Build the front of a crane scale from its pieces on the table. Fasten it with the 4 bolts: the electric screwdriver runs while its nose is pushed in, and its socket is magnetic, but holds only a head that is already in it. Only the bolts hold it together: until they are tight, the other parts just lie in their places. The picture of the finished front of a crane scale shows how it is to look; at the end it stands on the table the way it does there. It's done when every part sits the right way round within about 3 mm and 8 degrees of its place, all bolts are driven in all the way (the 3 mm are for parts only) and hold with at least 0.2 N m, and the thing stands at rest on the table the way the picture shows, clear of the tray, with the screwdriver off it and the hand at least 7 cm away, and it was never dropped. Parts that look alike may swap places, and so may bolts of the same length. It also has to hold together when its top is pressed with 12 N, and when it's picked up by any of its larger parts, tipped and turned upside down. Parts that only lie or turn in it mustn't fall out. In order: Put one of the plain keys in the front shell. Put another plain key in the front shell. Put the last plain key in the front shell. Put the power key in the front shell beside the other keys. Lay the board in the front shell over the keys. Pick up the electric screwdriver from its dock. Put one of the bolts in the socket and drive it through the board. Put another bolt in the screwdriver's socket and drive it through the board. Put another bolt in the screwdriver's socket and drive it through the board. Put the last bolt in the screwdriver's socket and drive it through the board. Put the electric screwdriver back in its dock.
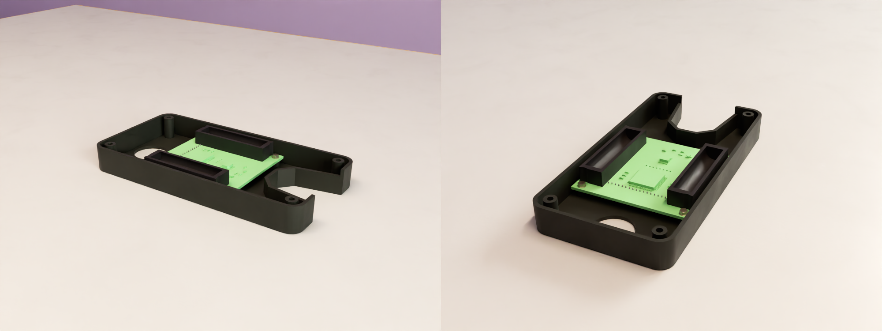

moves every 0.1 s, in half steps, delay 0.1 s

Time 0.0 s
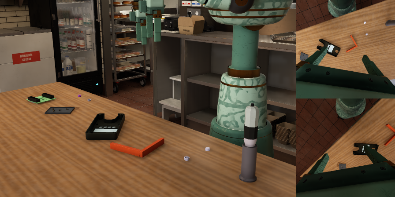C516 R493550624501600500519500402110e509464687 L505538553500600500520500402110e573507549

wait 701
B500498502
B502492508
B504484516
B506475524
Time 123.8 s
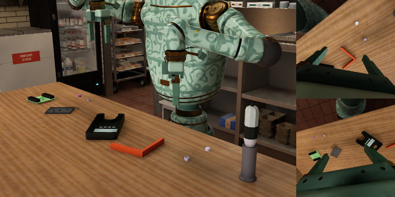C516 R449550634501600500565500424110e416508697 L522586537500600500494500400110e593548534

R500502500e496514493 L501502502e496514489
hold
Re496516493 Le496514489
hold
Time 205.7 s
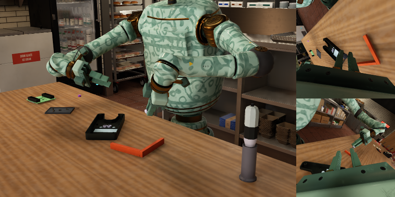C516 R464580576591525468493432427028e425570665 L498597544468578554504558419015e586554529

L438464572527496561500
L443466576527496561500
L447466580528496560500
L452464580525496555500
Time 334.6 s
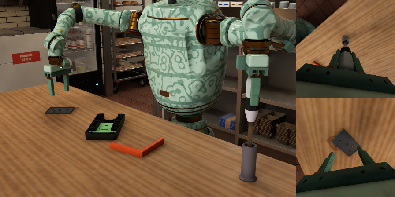C516 R402606636501600499437500422072e412524703 L568568478500600500489500401033e607535536

R499506503500562500490 L465402523485492518500
R502506503500562500500 L448414538479490527500
R502506503498562501490 L440428547477488532500
R502506503498564501500 L432434550476486538500
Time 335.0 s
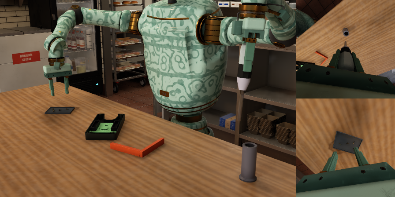C516 R402608637501600500409501459052e412526703 L562548483488599490495490401033e607532536

R501508502500564500490 L428436552476486538500
R501508502500564500500 L425444558477486537500
R501508502500564500490 L419456564479486538500
R501510502500562500500 L415470572481486539500
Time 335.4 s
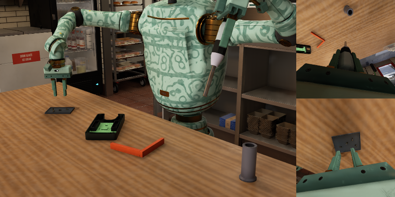C516 R402609637500600499400500505032e412528704 L546536494466589470510472404033e613532540

R500510500500562500490 L413482577485486537500
R500514500500562500500 L417496575491488531500
R501520502500560500500 L417506572493488527500
R499530503500544500500 L420512573499488522500
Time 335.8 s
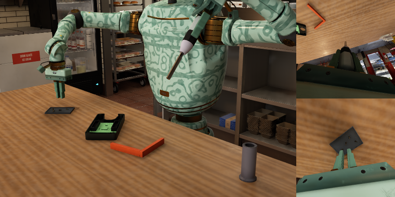C516 R402612637500600499413501550012e412531704 L529532509449574456529466411033e616533542

R500540504500528500500 L419516576503488517500
R502542503500514500500 L421516575509490511500e426484458
R501536502500504500503 L423520574513490506500e412476457
R501520502 L428522575516488500500
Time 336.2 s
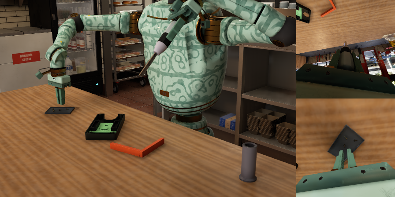C516 R402620637501600500427501569012e411536703 L511536524445568452541471413033e604531535

R502510503498498501496 L430528574520486495500e387466467
R498500501e496500505 L430528574524486490500
L435526575527486486500e387452490
Re496506500 L434528574530486480500
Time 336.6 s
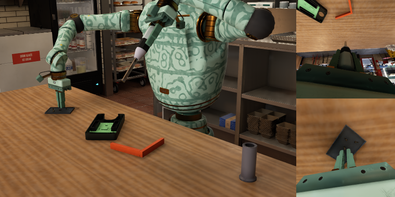C516 R402622637500600499427501568009e412536702 L496541539452576457549482414033e580524527

L435522575532486476500e387448513
Re497508502 L433532579535486472500
L432522577537484471500
L437528579536484467500
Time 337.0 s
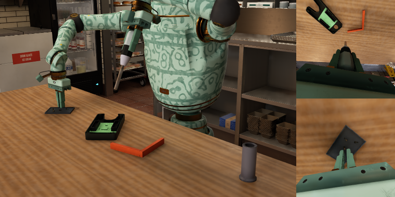C516 R402622637500600499427501568009e412536702 L481548555471592473556493417033e555515529

L442516574536484470500
L456514563528488476500
L470510543519492484500
L484504521509496492500
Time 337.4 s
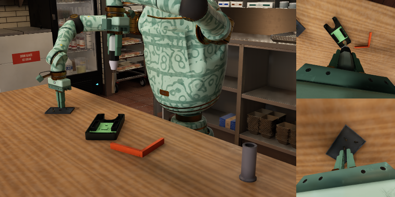C516 R402623637500600499427501568009e411536703 L469554570496600495564499423033e534511538

hold
L501496502
hold
hold
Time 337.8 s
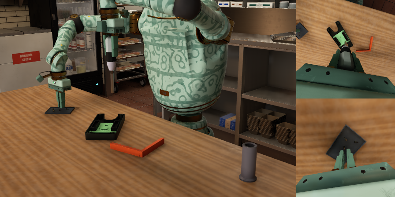C516 R402623637500600499427501568009e411537703 L467555573499600499565500424033e530511540

hold
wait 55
R502500499501502502500
R502504499501508502500
R503508498500514500500
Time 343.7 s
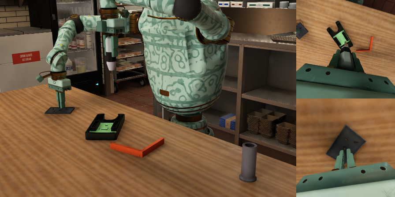C516 R402623637500600499427500569009e411537702 L467555573499600499565500424033e531511540

R503510498
R502508499
R503506501
R503504501
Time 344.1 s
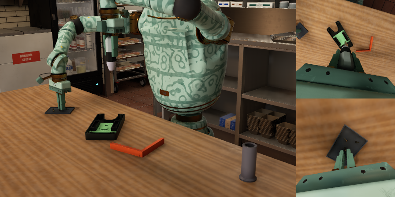C516 R402625636500600499432500573009e411538701 L467555573499600499565500424033e530511540

R503506501
R501506502
hold
R501498502
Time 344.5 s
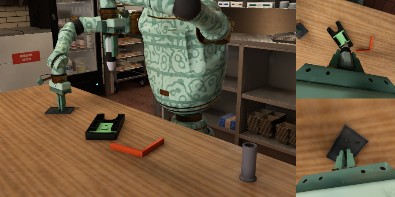C516 R403626636500600499432500573009e411538701 L467555573499600499565500424033e531511540

hold
hold
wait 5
R498498501
hold
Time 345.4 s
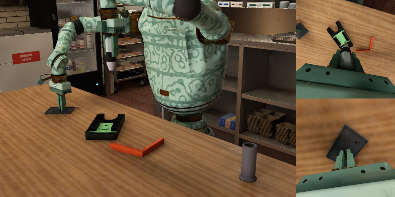C516 R403626636500600499432500573009e411538701 L467555573499600499565500424033e531511540

R500500500
R502502499500500500491
hold
hold
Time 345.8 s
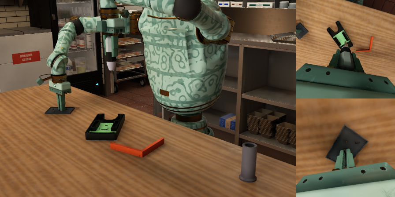C516 R402626636500600499432500573002e411538701 L467555573499600499565500424033e530511540

hold
hold
hold
hold
hold
hold
R501502502
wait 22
